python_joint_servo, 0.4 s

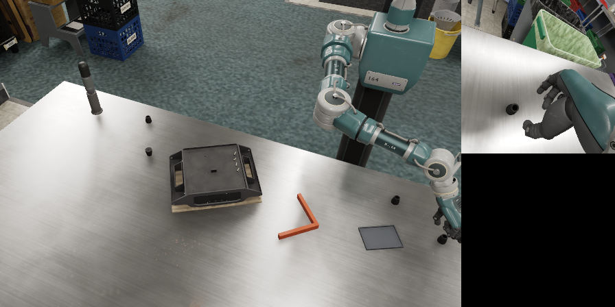R joints 82 -6 -93 72 69 -51 25, 518 296 79, 0 1 -100, 51 86 0, 41, tips 18 13 123, 16 85 125, 4 52 106, -9 40 66, -21 39 60. Torso joints 610. Base. Camera 1332 -39 1010, -65 -27 -71, -39 92 1
arm.servo_j([1.434, -0.101, -1.625, 1.265, 1.196, -0.883, 0.433])
arm.gripper.move(0.041)
arm.move_thumb(0.018, 0.013, 0.123)
arm.move_index(0.016, 0.085, 0.125)
arm.move_middle(0.004, 0.052, 0.106)
arm.move_ring(-0.009, 0.040, 0.066)
arm.move_little(-0.021, 0.039, 0.060)
torso.move(0.610)
base.move(0.000, 0.000, 0.000)

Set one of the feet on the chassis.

arm.gripper.move(0.096)
arm.move_thumb(0.015, -0.012, 0.123)
arm.move_index(0.023, 0.105, 0.124)
arm.move_middle(0.006, 0.107, 0.125)
